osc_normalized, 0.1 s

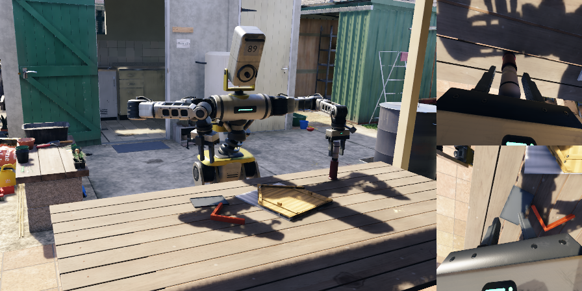R 297 -267 185, -9 15 -98, 86 51 0, 39. L 255 442 133, 2 0 -100, 0 -100 0, 56. Base. Camera 1786 -891 666, -88 40 -25, 41 91 3

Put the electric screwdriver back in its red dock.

[0.000, 0.000, 0.000, 0.000, 0.000, 0.000, 0.29, 0.002, 0.001, 0.028, 0.000, 0.000, 0.000, -0.02, 0.000, 0.000, 0.000]
